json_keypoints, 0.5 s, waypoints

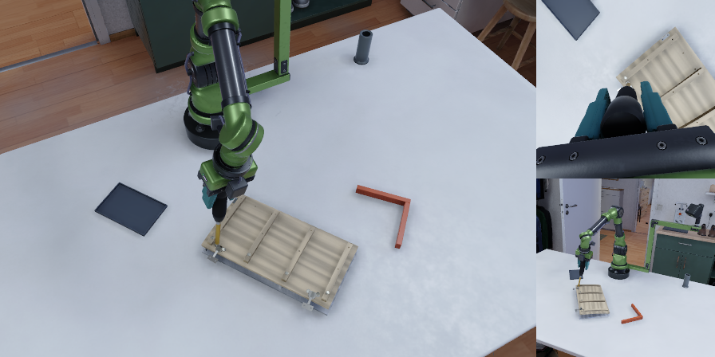R 342 -119 190, -20 -19 -96, -9 98 -17, 39. Camera 854 -260 967, -53 26 -81, 45 90 0
{"arm": {"points": [366.5, -96.4, 305.5, 344.8, -147.7, 195.1, 339.5, -89.9, 185.1]}}

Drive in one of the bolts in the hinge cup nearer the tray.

{"arm": {"points": [366.0, -97.5, 304.1, 342.5, -129.6, 190.4, 340.7, -109.9, 187.0]}}
